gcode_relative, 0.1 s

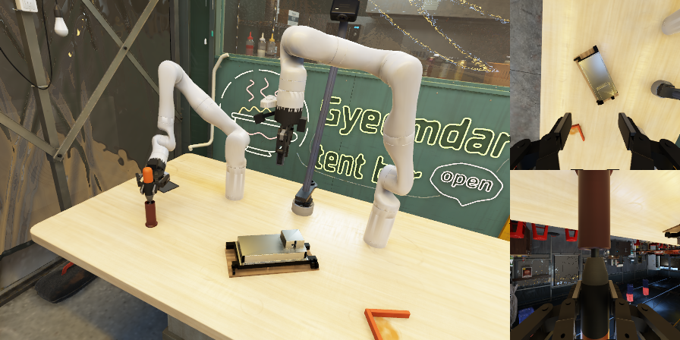R 442 -497 922, 83 49 -25, -50 86 0, 34. L 401 0 1172, -1 0 -100, -98 -17 1, 66. Camera 1173 251 1484, -83 -36 -42, -43 90 8

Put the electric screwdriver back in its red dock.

T1 G91 G1 X0.1 Y0.0 Z-1.7 A0.0 B0.0 C0.0 S0.1
